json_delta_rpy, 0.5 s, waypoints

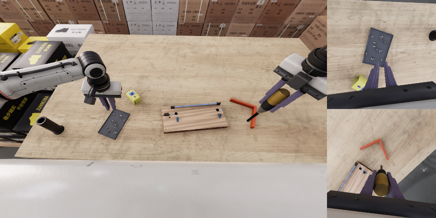R 400 -380 199, 0 0 -100, -83 -55 0, 34. L 454 252 76, 5 14 -99, -8 99 14, 17. Base. Camera 138 1 589, 52 1 -86, 1 -100 0

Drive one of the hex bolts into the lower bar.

{"right": {"position": {"x": -0.1, "y": 0.0, "z": 0.4}, "grip": 0.19}, "left": {"position": {"x": -2.1, "y": -8.7, "z": -12.4}, "rotation": {"roll": -2.1, "pitch": -6.0, "yaw": 39.5}, "grip": 0.08}, "base": {"forward": -0.1, "left": 0.0, "turn_left": 0.0}}
